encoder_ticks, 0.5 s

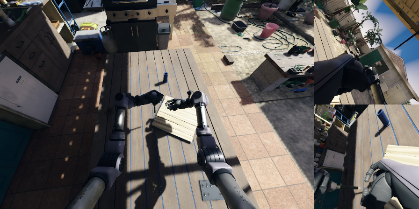R joints 35 1 64 58 -89 39, 582 -63 928, -43 88 -19, 75 23 -62, 6, tips 16 32 109, 22 61 110, 5 43 74, -11 40 66, -27 37 59. L joints 32 -4 72 93 -84 20, 549 -34 1070, -55 -82 18, -83 56 2, 0, tips 36 -61 104, 21 -36 71, 5 -35 70, -10 -31 65, -26 -32 58. Torso joints 571. Base. Head 0 60. Camera 226 0 1588, 50 0 -87, 0 -100 0
2448,2057,2781,2706,1031,2487,6,16,32,109,22,61,110,5,43,74,-11,40,66,-27,37,59,2409,2000,2869,3103,1097,2281,0,36,-61,104,21,-36,71,5,-35,70,-10,-31,65,-26,-32,58,571,0,0,2048,2047,2731

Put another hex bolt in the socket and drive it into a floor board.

2517,2034,2683,2572,1059,2262,6,16,32,109,22,61,110,5,44,74,-11,40,65,-27,38,59,2406,2003,2710,3121,1089,2039,0,35,-64,103,21,-43,56,6,-43,58,-10,-44,55,-27,-41,48,572,0,0,2048,2047,2731
